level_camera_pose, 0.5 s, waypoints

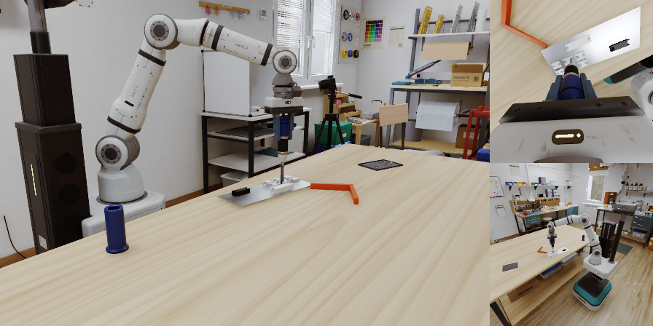R 120 218 1165, 0 100 0, -92 0 -39, 32. Base. Camera 1147, 0 25 97, 100 0 0
R530554541500600500408500461032 B500500500

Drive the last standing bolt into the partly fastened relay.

R530555541500600500408500461000
